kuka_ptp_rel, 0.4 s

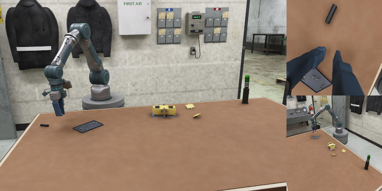R joints -5 26 103 0 55 -103, 543 43 73, -8 0 -100, -95 -31 8, 22. Torso joints 17. Base. Camera 1568 975 550, -89 -36 -28, -36 93 -2

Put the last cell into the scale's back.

PTP_REL {A1 5.03, A2 1.87, A3 -2.62, A4 0.33, A5 -2.83, A6 5.45}
